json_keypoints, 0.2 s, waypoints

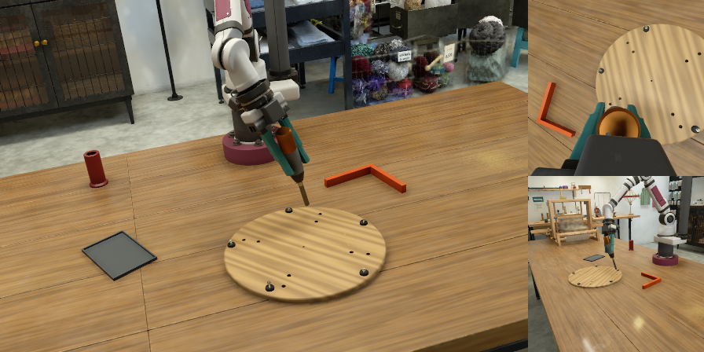R 417 -7 149, 23 37 -90, 35 -89 -28, 32. Camera 1395 -280 634, -88 19 -45, 25 96 -10
{"arm": {"points": [389.5, -51.7, 256.6, 407.5, 16.2, 155.9, 425.9, -30.4, 141.3]}}

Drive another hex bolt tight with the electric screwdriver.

{"arm": {"points": [410.6, -4.4, 270.0, 438.3, 40.2, 161.6, 446.3, 22.2, 158.1]}}
